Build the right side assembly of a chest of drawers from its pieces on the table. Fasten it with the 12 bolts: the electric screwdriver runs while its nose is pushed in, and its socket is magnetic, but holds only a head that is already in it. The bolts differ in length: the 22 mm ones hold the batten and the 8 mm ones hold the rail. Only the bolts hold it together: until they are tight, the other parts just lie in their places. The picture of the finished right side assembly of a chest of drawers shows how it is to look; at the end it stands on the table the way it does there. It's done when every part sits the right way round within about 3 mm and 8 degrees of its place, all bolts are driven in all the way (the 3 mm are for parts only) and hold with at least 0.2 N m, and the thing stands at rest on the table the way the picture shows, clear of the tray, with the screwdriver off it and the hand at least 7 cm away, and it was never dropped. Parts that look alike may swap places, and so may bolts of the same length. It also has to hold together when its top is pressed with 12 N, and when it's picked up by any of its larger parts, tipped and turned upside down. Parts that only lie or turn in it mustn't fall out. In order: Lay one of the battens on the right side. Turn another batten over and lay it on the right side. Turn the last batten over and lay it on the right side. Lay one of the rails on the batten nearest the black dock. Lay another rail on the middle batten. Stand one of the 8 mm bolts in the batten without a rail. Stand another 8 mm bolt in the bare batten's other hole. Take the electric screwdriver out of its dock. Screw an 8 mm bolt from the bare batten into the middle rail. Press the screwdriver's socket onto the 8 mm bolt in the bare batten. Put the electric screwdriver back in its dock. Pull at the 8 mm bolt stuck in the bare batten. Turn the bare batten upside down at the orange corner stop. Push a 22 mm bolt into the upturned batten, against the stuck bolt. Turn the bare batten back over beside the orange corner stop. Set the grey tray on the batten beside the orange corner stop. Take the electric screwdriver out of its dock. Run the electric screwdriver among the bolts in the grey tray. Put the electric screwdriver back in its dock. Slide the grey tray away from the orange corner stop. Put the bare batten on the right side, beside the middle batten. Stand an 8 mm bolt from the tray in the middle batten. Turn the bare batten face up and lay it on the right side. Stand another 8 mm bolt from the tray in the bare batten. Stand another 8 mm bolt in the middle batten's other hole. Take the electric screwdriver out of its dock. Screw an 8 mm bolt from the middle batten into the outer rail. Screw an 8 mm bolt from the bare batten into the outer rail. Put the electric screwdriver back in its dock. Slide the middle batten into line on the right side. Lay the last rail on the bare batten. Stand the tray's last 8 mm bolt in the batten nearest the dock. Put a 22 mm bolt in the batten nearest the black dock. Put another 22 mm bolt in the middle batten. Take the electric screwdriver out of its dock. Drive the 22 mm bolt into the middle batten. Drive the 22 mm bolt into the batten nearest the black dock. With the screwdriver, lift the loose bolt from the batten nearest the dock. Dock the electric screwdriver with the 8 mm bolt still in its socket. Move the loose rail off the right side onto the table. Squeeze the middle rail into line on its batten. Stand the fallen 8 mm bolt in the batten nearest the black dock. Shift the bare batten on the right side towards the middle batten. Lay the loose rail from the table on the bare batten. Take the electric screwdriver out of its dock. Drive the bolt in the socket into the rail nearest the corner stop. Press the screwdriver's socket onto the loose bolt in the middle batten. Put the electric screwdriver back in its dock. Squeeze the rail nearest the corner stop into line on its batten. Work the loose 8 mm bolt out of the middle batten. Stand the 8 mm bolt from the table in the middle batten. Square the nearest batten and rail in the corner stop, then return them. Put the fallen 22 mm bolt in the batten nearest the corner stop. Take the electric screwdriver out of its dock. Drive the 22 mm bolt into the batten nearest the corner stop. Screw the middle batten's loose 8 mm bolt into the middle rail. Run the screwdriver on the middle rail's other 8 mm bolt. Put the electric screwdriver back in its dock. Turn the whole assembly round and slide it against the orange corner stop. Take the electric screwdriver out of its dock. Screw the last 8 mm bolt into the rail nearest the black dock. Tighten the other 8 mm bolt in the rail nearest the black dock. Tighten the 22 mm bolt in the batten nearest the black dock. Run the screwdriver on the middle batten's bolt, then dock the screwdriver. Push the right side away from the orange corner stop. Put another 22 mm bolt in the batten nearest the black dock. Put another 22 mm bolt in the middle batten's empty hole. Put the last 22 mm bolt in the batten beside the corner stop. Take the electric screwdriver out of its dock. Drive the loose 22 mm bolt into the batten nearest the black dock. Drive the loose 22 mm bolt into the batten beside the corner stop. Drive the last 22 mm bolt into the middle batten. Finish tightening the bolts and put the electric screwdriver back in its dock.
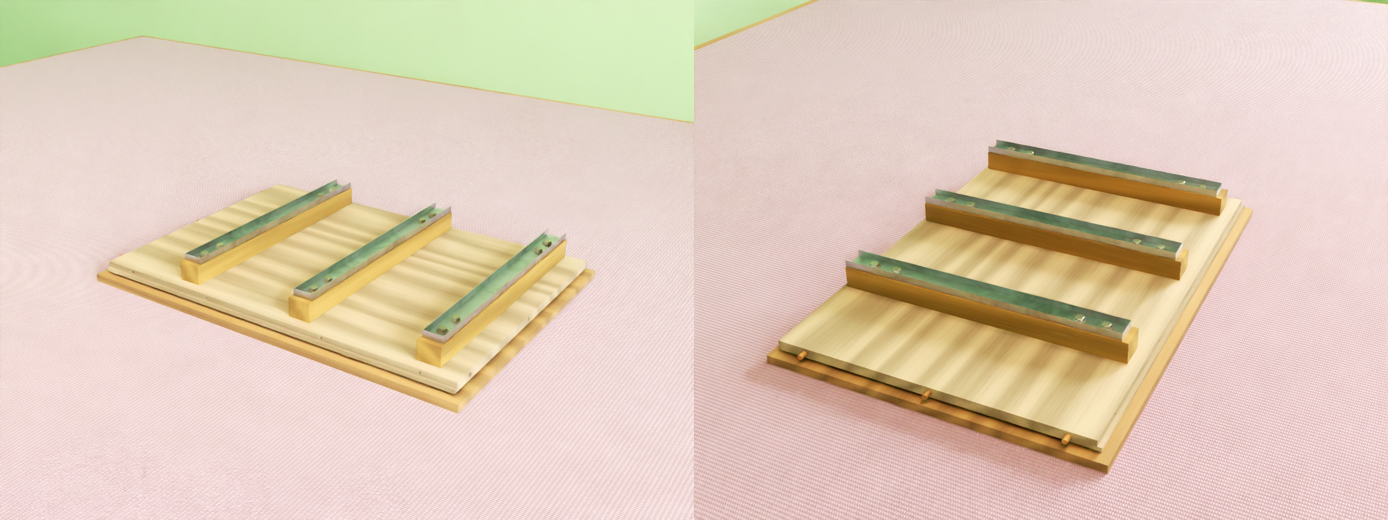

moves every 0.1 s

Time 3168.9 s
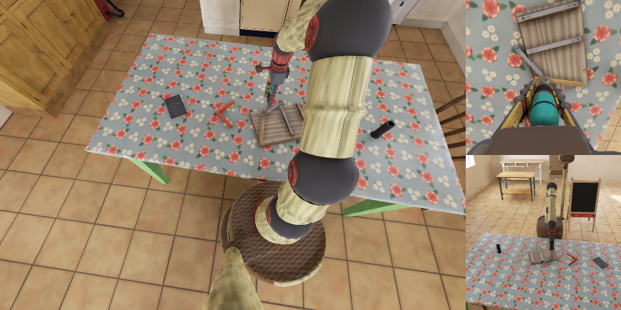C566 R546674404499600500504500400033e543544319

hold
hold
hold
hold
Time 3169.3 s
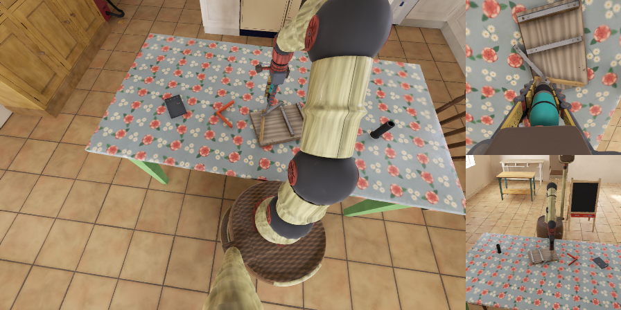C566 R546674404499600500504500400033e543544319

hold
hold
hold
hold
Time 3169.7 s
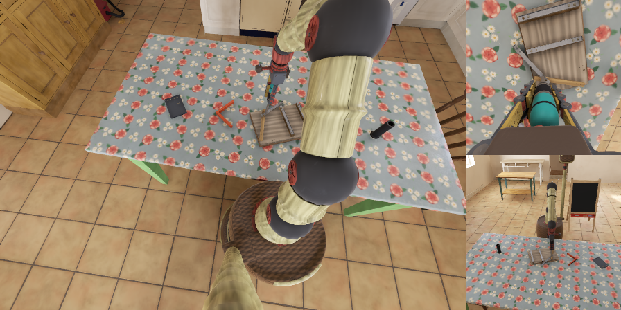C566 R546674404499600500504500400033e543544319

hold
hold
hold
hold
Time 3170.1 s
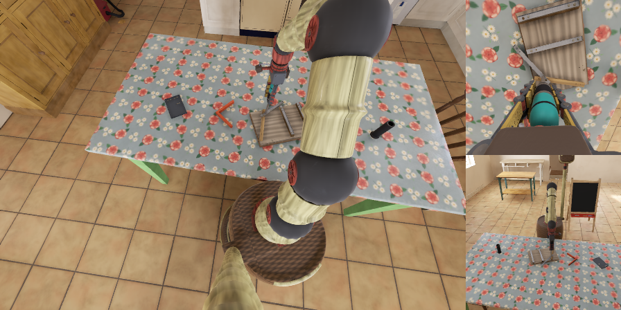C566 R546674404499600500504500400033e543544319

hold
R499496499
R499495499
R499495499
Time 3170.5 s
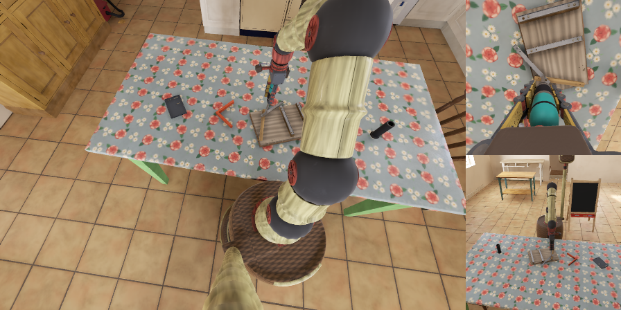C566 R546674404499600500504500400033e543544319

R500495499
R500495498
R500495498
R500495498
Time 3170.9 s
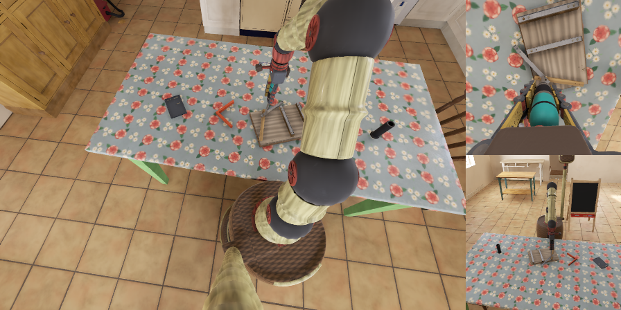C566 R546673404499600500504500400033e543544318

R500495499
R500495499
hold
hold
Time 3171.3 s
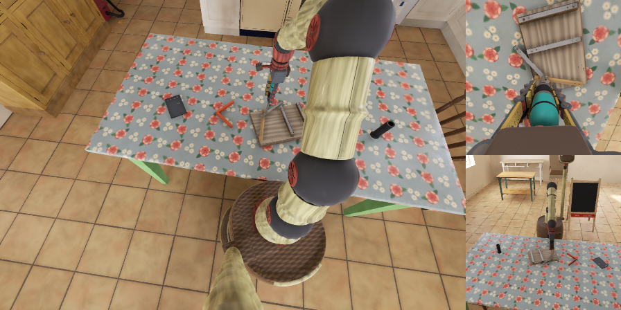C566 R546672404499600500504500400033e543543318

hold
R499497499
hold
hold
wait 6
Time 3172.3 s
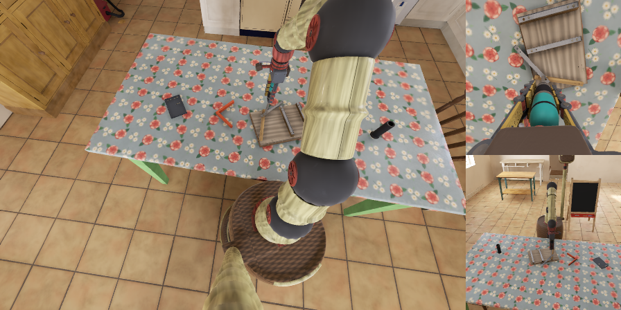C566 R546672404499600500504500400033e543543318

hold
hold
hold
hold
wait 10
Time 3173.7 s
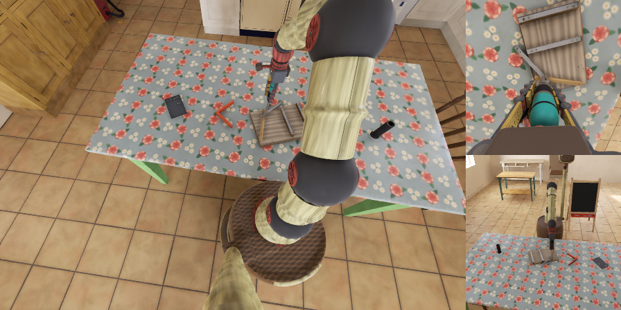C566 R546672404499600500504500400033e543543318

hold
hold
hold
hold
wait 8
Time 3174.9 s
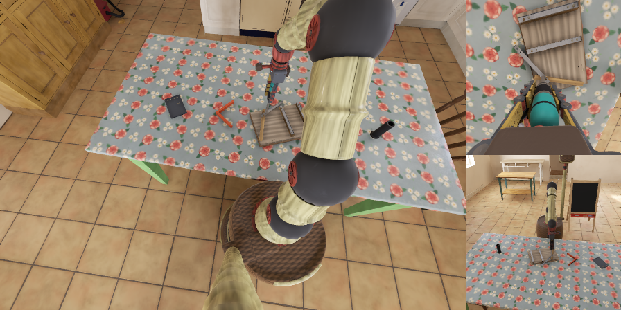C566 R546672404499600500504500400033e543543318

hold
hold
hold
hold
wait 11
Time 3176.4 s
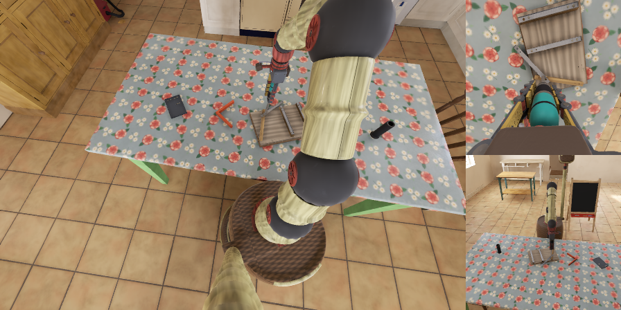C566 R546672404499600500504500400033e543543318

hold
hold
hold
hold
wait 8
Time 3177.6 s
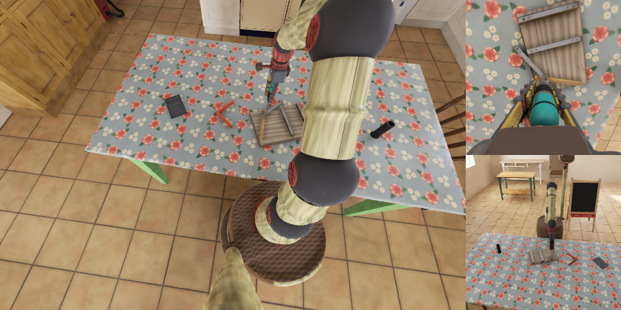C566 R546672404499600500504500400033e543543318

hold
hold
hold
hold
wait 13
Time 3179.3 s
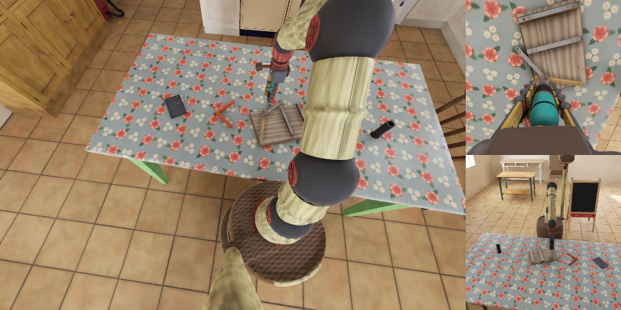C566 R546672404499600500504500400033e543543318

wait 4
R500496499
R501493499
R505491500500499499500
R510490501500498499500
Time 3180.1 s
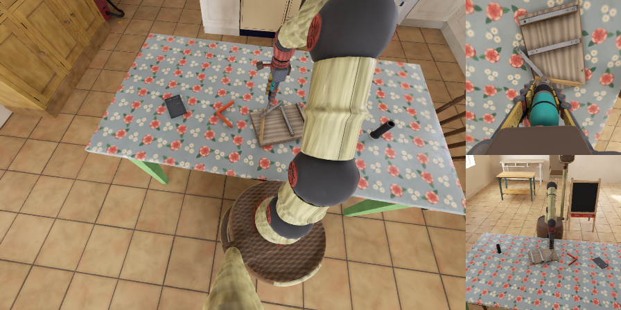C566 R547670404500600500505500400033e544543317

R516492503500497500500
R522493504500496500500
R528495505500494499500
R532496507500493499500
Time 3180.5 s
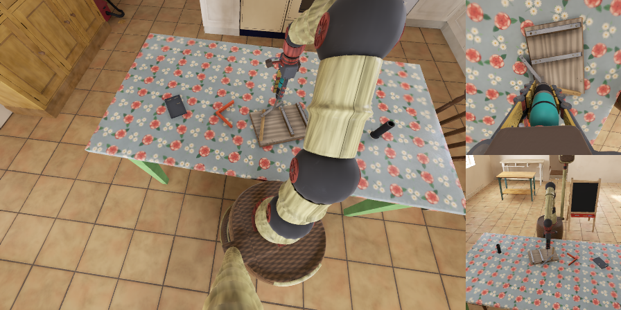C566 R557669407500600499512499401033e547544318

R532498506500493499500
R531500506500493499500
R525502504501494499500
R518503502501496499500
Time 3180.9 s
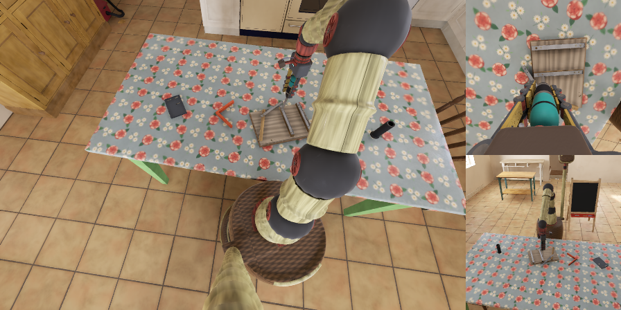C566 R569670409501600499521499402033e552546321

R510503501
R504503500500499499500
R501502500
R500500499
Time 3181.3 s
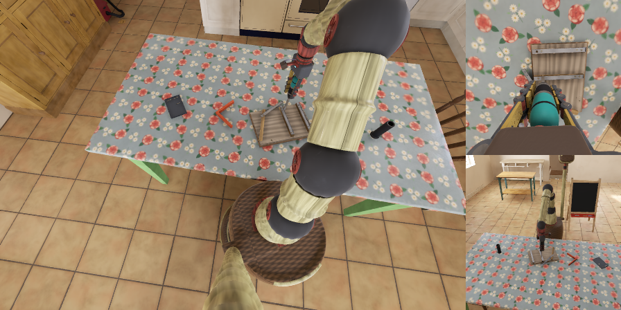C566 R572672410502600499523499403033e553547323

R500500499
hold
hold
hold
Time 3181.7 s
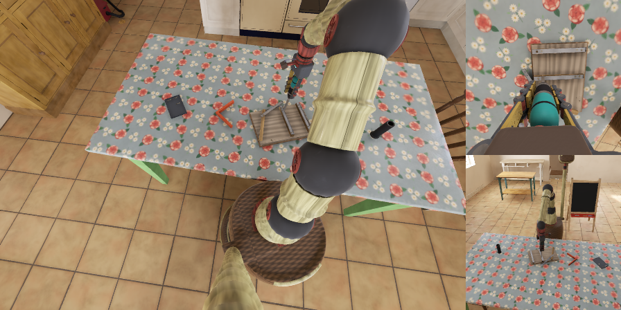C566 R572672410501600499523499403033e553547324

hold
hold
hold
hold
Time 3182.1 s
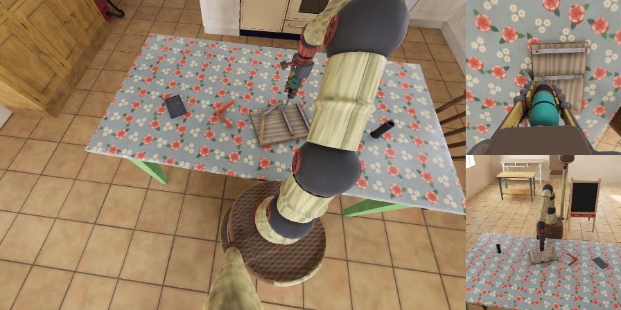C566 R572672410501600499523499403033e553548324

hold
hold
hold
hold
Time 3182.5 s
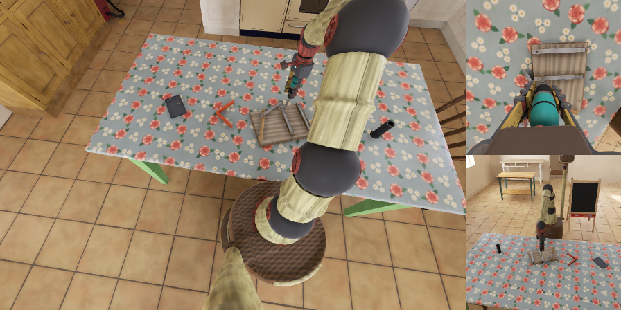C566 R572672410501600499523499403033e553548324

hold
hold
hold
hold
